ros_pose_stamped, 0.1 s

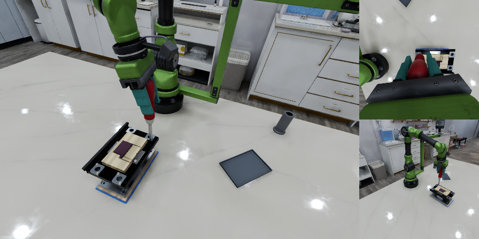R 299 104 229, -4 24 -97, 99 17 0, 38. Camera 607 294 500, -70 -25 -67, -38 92 6
pose: {position: {x: 0.2990, y: 0.1036, z: 0.2288}, orientation: {x: -0.640, y: -0.758, z: -0.081, w: 0.094}}
gripper: {position: 0.0382}

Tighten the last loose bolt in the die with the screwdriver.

pose: {position: {x: 0.2987, y: 0.1040, z: 0.2273}, orientation: {x: -0.639, y: -0.759, z: -0.083, w: 0.094}}
gripper: {position: 0.0004}
